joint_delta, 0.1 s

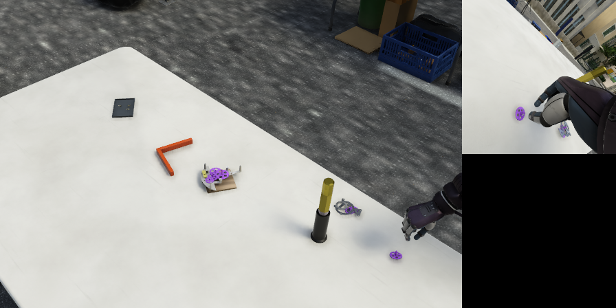R joints -10 12 59 100 22 -64 -16, 260 -540 94, 1 -10 -99, 76 -64 7, 5, tips 13 27 105, 13 51 105, 5 37 62, -8 34 55, -18 33 50. Torso joints 771. Base. Camera 1250 -395 1164, -59 -46 -66, -61 79 1

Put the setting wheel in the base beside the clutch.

R520494462481385525511499t500500500i500500500m500500500r500500500l500500500 B500500500
